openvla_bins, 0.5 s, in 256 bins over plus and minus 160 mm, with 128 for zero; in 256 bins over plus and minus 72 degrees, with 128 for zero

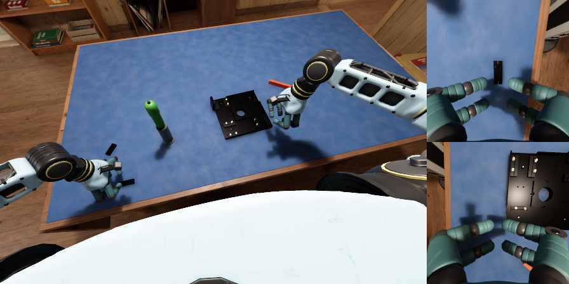R 225 -78 594, -19 49 85, -32 -85 42, 10, tips 19 -13 109, 19 13 109, -19 13 109, -19 -13 109. L -328 134 561, 12 41 90, 22 88 -43, 26, tips 19 21 109, 19 -21 109, -19 -21 109, -19 21 109. Base. Camera 1365, 0 -44 -90

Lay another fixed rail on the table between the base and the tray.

128 128 128 128 128 128 23 128 128 128 128 128 128 128 128 128 128 128 128 146 130 142 128 127 127 60 128 128 128 128 128 128 128 128 128 128 128 128 128 128 128
